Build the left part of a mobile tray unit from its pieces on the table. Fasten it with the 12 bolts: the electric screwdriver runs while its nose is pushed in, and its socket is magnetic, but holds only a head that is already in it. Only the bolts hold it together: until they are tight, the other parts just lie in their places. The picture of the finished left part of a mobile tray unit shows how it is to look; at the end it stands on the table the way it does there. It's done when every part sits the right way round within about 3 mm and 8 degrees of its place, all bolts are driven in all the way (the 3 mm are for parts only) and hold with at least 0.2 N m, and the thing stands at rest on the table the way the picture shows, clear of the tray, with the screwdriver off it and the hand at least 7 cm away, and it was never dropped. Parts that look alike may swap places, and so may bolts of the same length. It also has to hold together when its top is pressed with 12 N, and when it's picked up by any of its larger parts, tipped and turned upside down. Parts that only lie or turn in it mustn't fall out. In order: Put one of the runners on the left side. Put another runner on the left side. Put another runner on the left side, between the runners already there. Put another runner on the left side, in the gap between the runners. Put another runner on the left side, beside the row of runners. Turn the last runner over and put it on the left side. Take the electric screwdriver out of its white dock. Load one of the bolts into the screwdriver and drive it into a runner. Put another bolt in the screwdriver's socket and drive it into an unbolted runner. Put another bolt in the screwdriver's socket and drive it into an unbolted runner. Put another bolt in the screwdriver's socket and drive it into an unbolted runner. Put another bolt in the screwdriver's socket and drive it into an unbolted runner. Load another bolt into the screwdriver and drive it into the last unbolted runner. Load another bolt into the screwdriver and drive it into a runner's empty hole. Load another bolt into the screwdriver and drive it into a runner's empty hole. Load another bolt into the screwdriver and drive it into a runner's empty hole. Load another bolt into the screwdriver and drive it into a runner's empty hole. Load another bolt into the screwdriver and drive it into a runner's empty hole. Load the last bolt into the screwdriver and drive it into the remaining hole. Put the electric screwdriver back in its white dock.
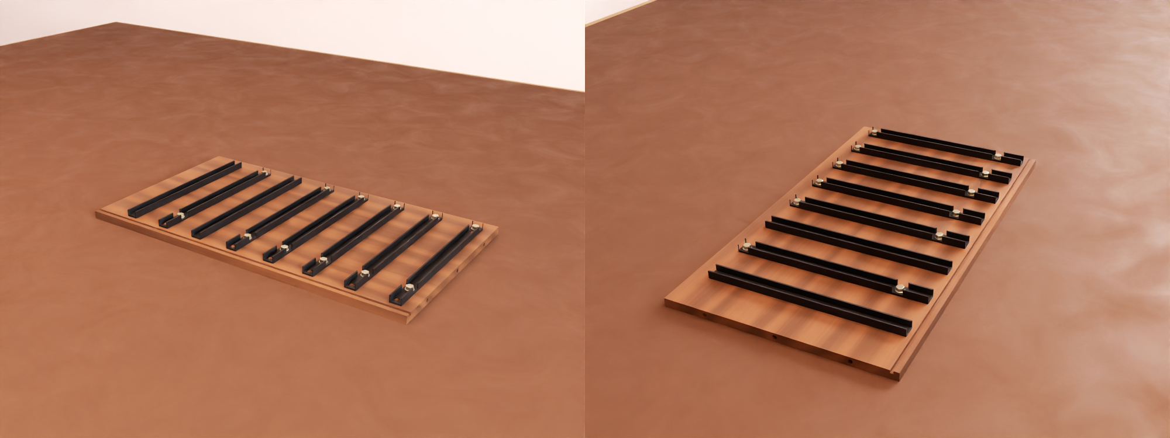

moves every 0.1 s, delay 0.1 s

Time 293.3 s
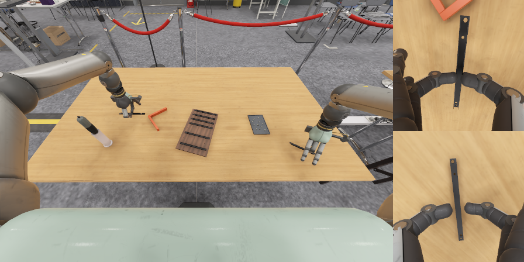C555 R646654326512597480445490417016t500482629i523601631m500516631r477603629e631545278 L408642375500600506499506400004t500512629i523421645m500491631r477422645e392548302 E500555

L552496502500504500500e527498515
L552501498500505500500e528496514
L550496499501504499500e528491513
Re498503503 L549500495500504499500
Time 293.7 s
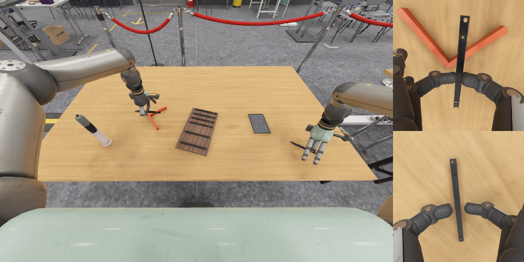C555 R646653326512597480445490417016t500482629i523601631m500516631r477603629e631545277 L431641376500600506492506400004t500512629i523421645m500491631r477422645e402546308 E500555

L551502494500504500500e530501511
Re499506501 L551502491500504500500
L551498490500504500500
L549502486500505499500
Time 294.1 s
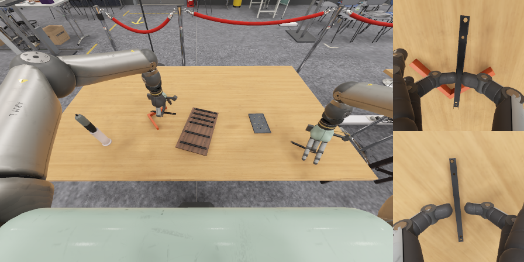C555 R646653326512597480445490417016t500482629i523601631m500516631r477603629e632545276 L453641374500600506486506401004t500512629i523421645m500491631r477422645e413544312 E500555

L548505484500505499500
L548502485500504500500
L547503483500504500500
L546503481500504500500
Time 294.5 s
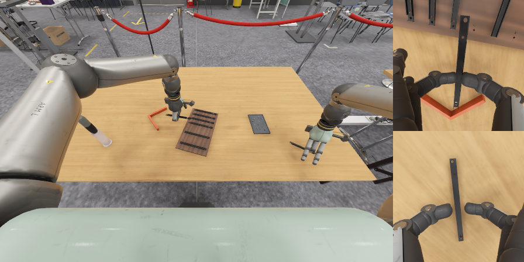C555 R646654326512597480445490417016t500482629i523601631m500516631r477603629e631546277 L475643368501600505480505402004t500512629i523421645m500491631r477422645e425547315 E500555

L545503480500504500500
L540506480500504499500
L533509482500503499500
L522512488500502500500
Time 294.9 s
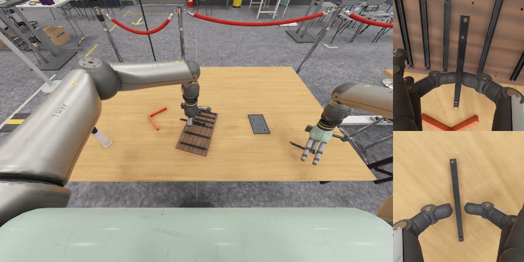C555 R646654326512597480445490417016t500482629i523601631m500516631r477603629e631546277 L495645360501600505474505404004t500512629i523421645m500491631r477422645e437550317 E500555

L514514492e517507500
Re498501503 L506512495
L502507497
L500502499
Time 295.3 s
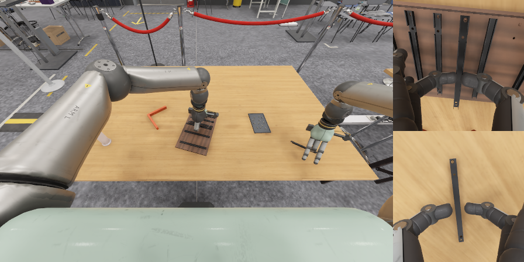C555 R646652326512597480445490417016t500482629i523601631m500516631r477603629e631545276 L502649357501600505472505404004t500512629i523421645m500491631r477422645e443551317 E500555

L498503498
hold
Lm500507495
hold
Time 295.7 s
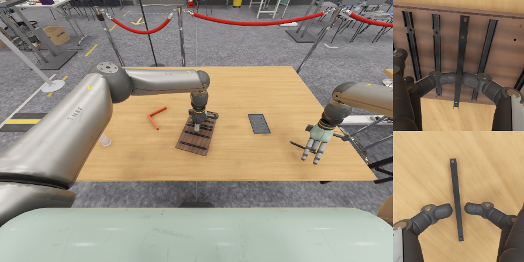C555 R646653326512597480445490417016t500482629i523601631m500516631r477603629e631545277 L502651357501600505472505404004t500512629i523421645m500491631r477422645e443552317 E500555

hold
Lt500496498m500507496
hold
hold
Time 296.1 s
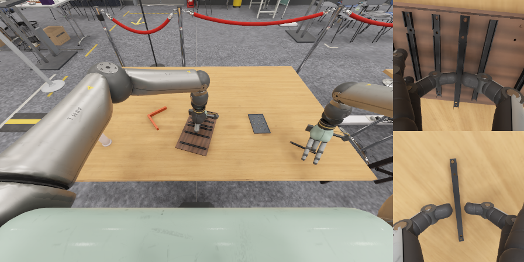C555 R646653326512597480445490417016t500482629i523601631m500516631r477603629e631545277 L502651357501600505472505404004t500512629i523421645m500491630r477422645e443552317 E500555

hold
hold
hold
hold
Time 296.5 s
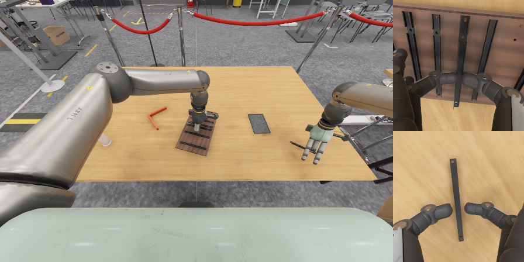C555 R646653326512597480445490417016t500482629i523601631m500516631r477603629e631545277 L502651357501600505472505404004t500512629i523421645m500491630r477422645e443552317 E500555

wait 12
Lt500497498m500506497
L499501499m500505497
L499504499500501500500t500498499i500500499m500504498r500499500
L499507499i500498499r500497499
L499508499i500496498r500495498
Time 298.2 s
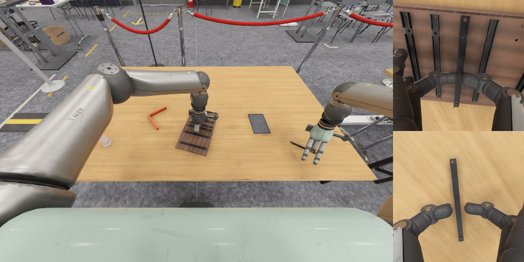C555 R646653326512597480445490417016t500482629i523601631m500516631r477603629e631545277 L502653357501600505471505404004t500512629i523421645m500491630r477421645e443553317 E500555

L499507499i500494497m500503498r500495497
L499504499i500495497r500495497
L499502499i500496497r500495497
Li500496498m500503499
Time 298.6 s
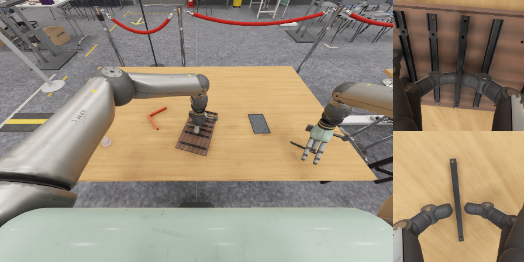C555 R646653326512597480445490417016t500482629i523601631m500516631r477603629e631545277 L502656357501600505471505404004t500512629i523415642m500491630r477415642e444554317 E500555

Li500497498r500497498
Li500497499r500497499
Li500498499r500498499
Lr500499499
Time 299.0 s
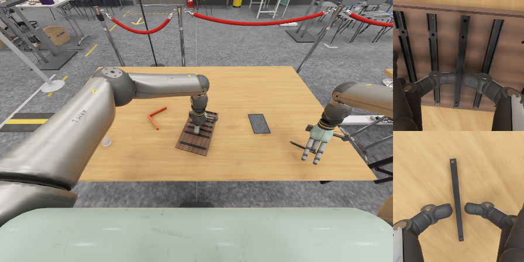C555 R646653326512597480445490417016t500482629i523601631m500516631r477603629e631545277 L502656357501600505471505404003t500512629i523410639m500491630r477410639e444555317 E500555

Lr500499499
Lr500499499
hold
hold
Li500499499
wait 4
Lr500499500
hold
hold
hold
Lr500499499
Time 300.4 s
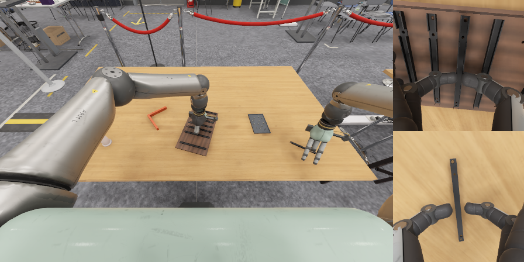C555 R646653326512597480445490417016t500482629i523601631m500516631r477603629e631545277 L502656357501600505471505404003t500512629i523409638m500492630r477408638e444555317 E500555

hold
hold
Lr500501500
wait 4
L499500499
L499501499
L499502498
L499502498
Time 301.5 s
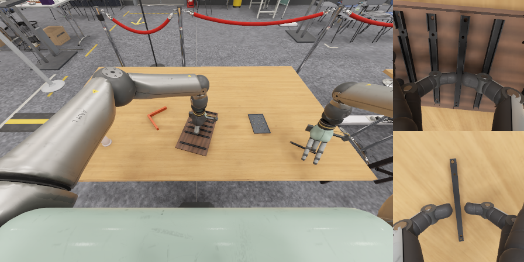C555 R646653326512597480445490417016t500482629i523601631m500516631r477603629e631545277 L502656357501600505471505404003t500512629i523409638m500492630r477409638e444555317 E500555

L499501499
L499501499
hold
hold
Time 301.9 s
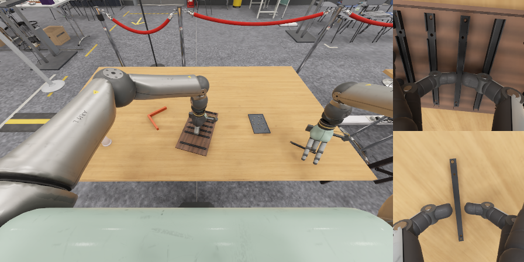C555 R646653326512597480445490417016t500482629i523601631m500516631r477603629e631545277 L502657357501600505471505404004t500512629i523409638m500491630r477409638e444555317 E500555

hold
hold
Lm500503499
hold
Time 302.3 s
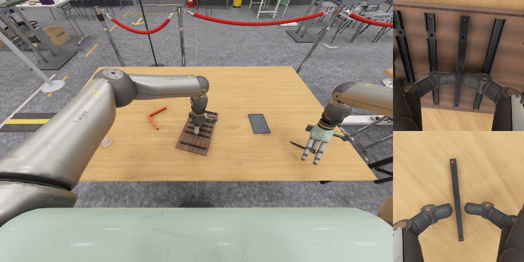C555 R646653326512597480445490417016t500482629i523601631m500516631r477603629e631545277 L502657357501600505471505404004t500512629i523409638m500491630r477409638e444555317 E500555

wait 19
Lt500499499m500502499
Lt500500499m500501500
Lt500501500m500499500
hold
Lt500502500m500498500
Lt500502500m500498500
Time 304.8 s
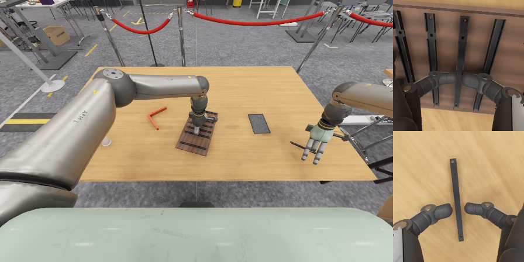C555 R646653326512597480445490417016t500482629i523601631m500516631r477603629e631545277 L502657357501600505471505404005t500513629i523409638m500491630r477409638e444556316 E500555

Lt500504500m500497500
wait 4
Lt500500501
hold
L499497500
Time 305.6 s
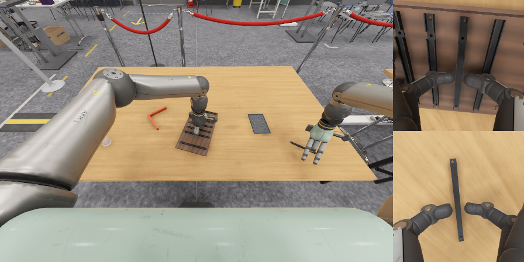C555 R646653326512597480445490417016t500482629i523601631m500516631r477603629e631545277 L502657357501600505471505404012t500516628i523409638m500487630r477409638e444556317 E500555

L499493500t500503501i500497498m500497500r500497498
L499487499t500502500i500493495r500493495
L499483499t500501500i500491494m500497500r500492494
L499481498i500492494r500493495
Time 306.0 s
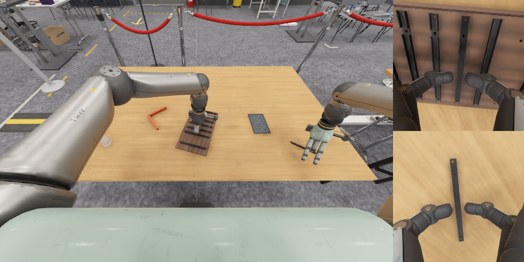C555 R646653326512597480445490417016t500482629i523601631m500516631r477603629e631545277 L502653357501600505471505404015t500518629i523405635m500485630r477405635e443554317 E500555

L499484499i500495496r500495496
Lr500496497
Li500499499
hold
